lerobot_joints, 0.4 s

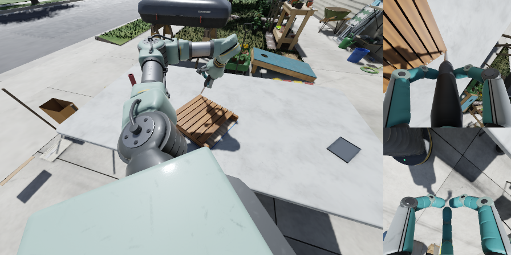R joints 109 60 -93 109 -119 123 -137, 442 -326 1032, 0 0 -100, 81 -58 0, 10, tips 0 -13 133, 11 6 133, -11 6 133. L joints 109 81 -108 100 -160 122 93, 404 640 970, 2 52 -86, -49 75 44, 28, tips 0 21 133, 19 -15 133, -17 -10 132. Torso joints 327. Base. Head 67 50. Camera 56 72 1356, 25 58 -77, 92 -40 0
{"right_j1.pos": 109.0, "right_j2.pos": 59.7, "right_j3.pos": -93.1, "right_j4.pos": 108.8, "right_j5.pos": -119.5, "right_j6.pos": 123.3, "right_j7.pos": -137.3, "right_grip.pos": 7, "right_thumb_x.pos": 0.0, "right_thumb_y.pos": -13.0, "right_thumb_z.pos": 133.2, "right_index_x.pos": 11.4, "right_index_y.pos": 6.4, "right_index_z.pos": 132.6, "right_middle_x.pos": -11.2, "right_middle_y.pos": 6.4, "right_middle_z.pos": 133.0, "left_j1.pos": 109.3, "left_j2.pos": 81.2, "left_j3.pos": -108.0, "left_j4.pos": 99.5, "left_j5.pos": -159.5, "left_j6.pos": 122.2, "left_j7.pos": 92.6, "left_grip.pos": 19, "left_thumb_x.pos": 0.0, "left_thumb_y.pos": 21.1, "left_thumb_z.pos": 132.7, "left_index_x.pos": 19.3, "left_index_y.pos": -14.6, "left_index_z.pos": 132.6, "left_middle_x.pos": -17.5, "left_middle_y.pos": -10.0, "left_middle_z.pos": 132.3, "t1.pos": 326.8, "forward.pos": 0.0, "left.pos": 0.0, "turn_left.pos": 0.0, "pan.pos": 66.5, "tilt.pos": 50.4}

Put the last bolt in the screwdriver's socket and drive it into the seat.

{"right_j1.pos": 109.0, "right_j2.pos": 59.7, "right_j3.pos": -93.1, "right_j4.pos": 108.8, "right_j5.pos": -119.5, "right_j6.pos": 123.3, "right_j7.pos": -137.3, "right_grip.pos": 7, "right_thumb_x.pos": 0.0, "right_thumb_y.pos": -13.0, "right_thumb_z.pos": 133.1, "right_index_x.pos": 11.4, "right_index_y.pos": 6.5, "right_index_z.pos": 132.5, "right_middle_x.pos": -11.3, "right_middle_y.pos": 6.4, "right_middle_z.pos": 132.9, "left_j1.pos": 108.5, "left_j2.pos": 81.4, "left_j3.pos": -107.7, "left_j4.pos": 97.7, "left_j5.pos": -158.4, "left_j6.pos": 120.4, "left_j7.pos": 92.0, "left_grip.pos": 9, "left_thumb_x.pos": 1.0, "left_thumb_y.pos": 8.1, "left_thumb_z.pos": 124.7, "left_index_x.pos": -2.6, "left_index_y.pos": -1.5, "left_index_z.pos": 114.6, "left_middle_x.pos": -0.2, "left_middle_y.pos": -1.2, "left_middle_z.pos": 120.3, "t1.pos": 326.8, "forward.pos": 0.1, "left.pos": -0.1, "turn_left.pos": 0.0, "pan.pos": 66.5, "tilt.pos": 50.4}
